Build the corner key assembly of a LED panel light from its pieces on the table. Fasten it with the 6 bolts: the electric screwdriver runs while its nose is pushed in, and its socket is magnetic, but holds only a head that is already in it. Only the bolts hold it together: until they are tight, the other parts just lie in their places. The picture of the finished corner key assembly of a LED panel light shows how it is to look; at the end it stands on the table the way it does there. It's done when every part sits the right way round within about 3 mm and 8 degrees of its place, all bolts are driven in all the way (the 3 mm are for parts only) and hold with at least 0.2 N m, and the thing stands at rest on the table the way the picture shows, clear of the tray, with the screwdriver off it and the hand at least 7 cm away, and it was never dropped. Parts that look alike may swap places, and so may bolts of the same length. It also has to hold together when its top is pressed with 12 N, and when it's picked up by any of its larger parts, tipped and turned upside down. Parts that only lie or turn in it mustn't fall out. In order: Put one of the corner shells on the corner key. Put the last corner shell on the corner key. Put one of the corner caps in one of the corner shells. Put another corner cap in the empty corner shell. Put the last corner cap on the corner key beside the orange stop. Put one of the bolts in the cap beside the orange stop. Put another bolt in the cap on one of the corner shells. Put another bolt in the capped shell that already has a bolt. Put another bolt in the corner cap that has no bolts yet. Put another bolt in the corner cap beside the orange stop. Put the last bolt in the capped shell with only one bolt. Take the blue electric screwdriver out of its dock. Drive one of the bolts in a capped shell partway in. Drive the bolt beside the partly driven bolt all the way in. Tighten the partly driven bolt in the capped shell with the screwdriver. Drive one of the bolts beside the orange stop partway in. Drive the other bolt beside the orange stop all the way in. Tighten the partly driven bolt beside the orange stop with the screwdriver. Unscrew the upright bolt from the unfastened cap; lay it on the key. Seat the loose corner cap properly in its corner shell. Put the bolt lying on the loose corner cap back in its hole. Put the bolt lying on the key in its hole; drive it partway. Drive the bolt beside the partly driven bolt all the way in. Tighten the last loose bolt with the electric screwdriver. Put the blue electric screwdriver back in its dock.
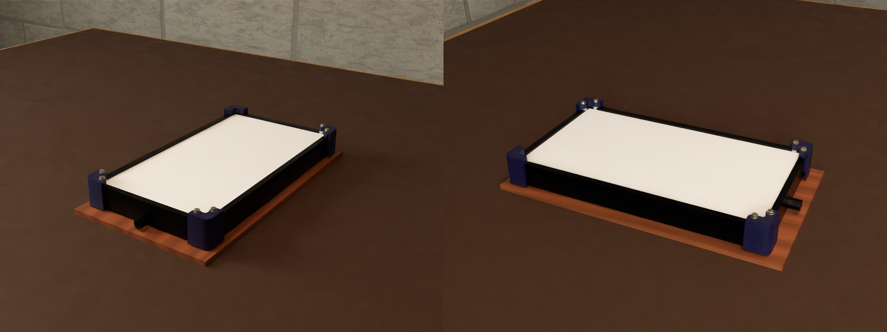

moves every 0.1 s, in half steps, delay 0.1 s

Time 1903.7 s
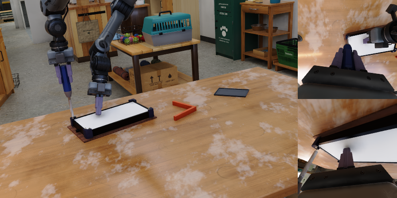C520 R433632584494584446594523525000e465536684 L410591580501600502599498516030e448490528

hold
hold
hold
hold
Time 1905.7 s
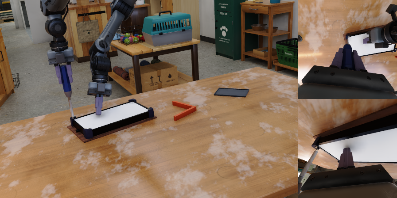C520 R433632584494584446594523525000e465536684 L410592580501600502599498516030e448490528

hold
hold
hold
hold
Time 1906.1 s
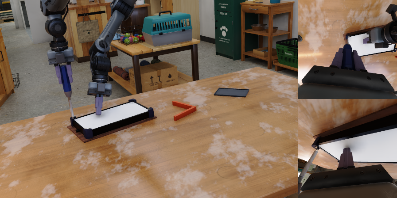C520 R433632584494584446594523525000e465536684 L410592580501600502599498516030e448491528

hold
hold
hold
hold
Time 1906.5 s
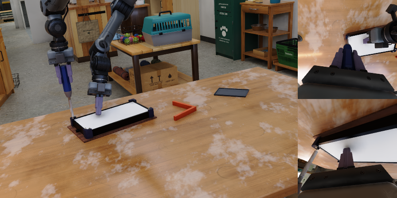C520 R433632584494584446594523525000e465536684 L410592580501600502599498516030e448491528

hold
hold
hold
hold
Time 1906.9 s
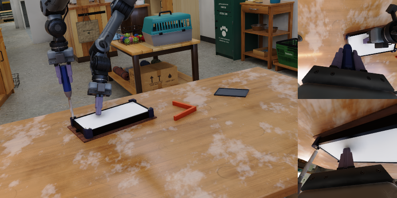C520 R433632584494584446594523525000e465536684 L410592580501600502599498516030e448491528

L500500500
L500502500
hold
L500500500
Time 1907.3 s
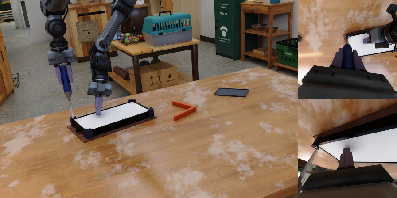C520 R433632584494584446594523525000e465536684 L410592580501600502599498516030e448491528

L500500500
L500502500
hold
hold
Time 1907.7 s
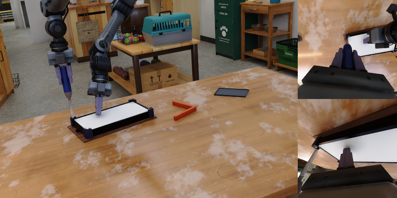C520 R433632584494584446594523525000e465536684 L410592580502600502599498516030e448491528

hold
hold
hold
hold
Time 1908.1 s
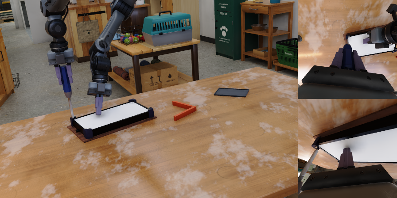C520 R433632584494584446594523525000e465536684 L410592580501600502599498516030e448491528

hold
L500504500
L500506500
hold
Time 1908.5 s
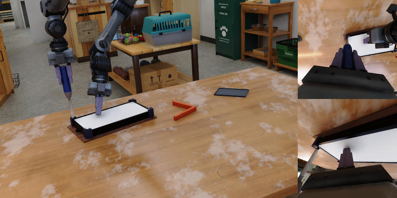C520 R433632584494584446594523525000e465536684 L410592580502600502599498516030e448491528

L501506501
hold
hold
L501506499
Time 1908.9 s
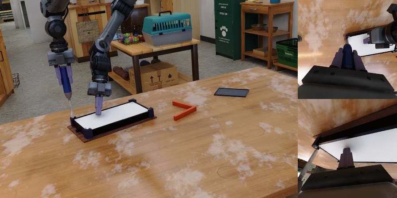C520 R433632584494584446594523525000e465536684 L410593580501600501599498516030e448491528

hold
L501508499499500501500
hold
hold
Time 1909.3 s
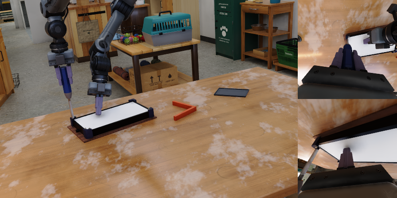C520 R433632584494584446594523525000e465536684 L410593580501600502599499516030e448492528

hold
L500506500
hold
L501506499
